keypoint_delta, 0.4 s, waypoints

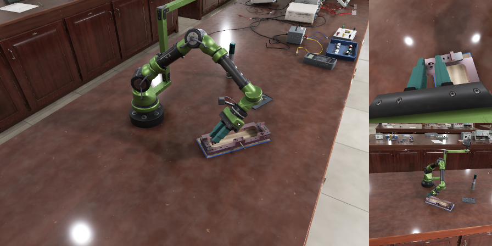R 105 713 781, -64 73 -24, -29 6 95, 21. Camera 1572, -1 63 77, 100 2 0

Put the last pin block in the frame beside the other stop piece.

R523543511469477519480472478
